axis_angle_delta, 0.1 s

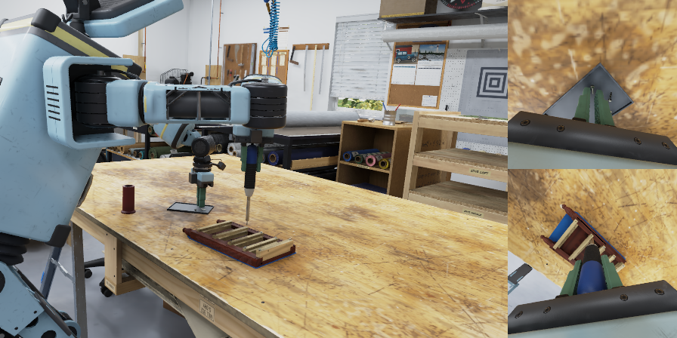R 513 -222 216, 0 0 -100, 87 -49 0, 32. L 572 96 20, 0 1 -100, -26 -97 -1, 10. Base. Camera -310 -1119 447, 67 72 -19, 74 -67 6

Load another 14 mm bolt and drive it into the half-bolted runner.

right position: 0.0 0.0 0.0; rotation: 0.20 0.90 0.38 0.1; gripper: 0.0
left position: -0.1 0.1 -0.6; gripper: 1.0
base: 0.0 0.0 0.0
